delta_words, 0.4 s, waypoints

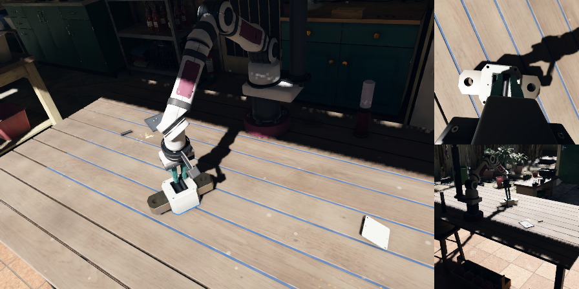R -189 574 651, -17 92 34, 88 -1 47, 15. Camera 650, -8 59 80, 99 14 0

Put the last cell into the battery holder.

R up 14 near 2 open 5
